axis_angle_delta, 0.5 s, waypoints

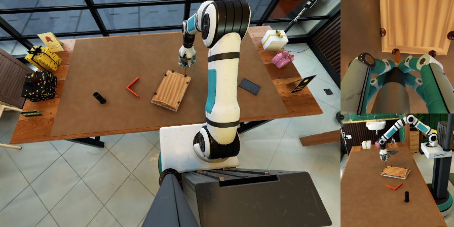R 651 4 141, -7 -3 -100, 98 16 -7, 20, tips 0 -21 144, 17 -6 141, 10 12 140, -10 13 141, -19 -7 143. Base. Camera 1 181 836, 38 -4 -93, -10 -100 0

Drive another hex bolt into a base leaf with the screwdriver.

position: 0.0 0.1 -0.2; gripper: 0.5; thumb: -0.1 1.9 -1.2; index: -2.3 0.6 -1.6; middle: -1.2 -1.7 -1.4; ring: 1.2 -1.8 -1.4; little: 2.6 0.4 -1.7
base: 0.0 0.0 0.0
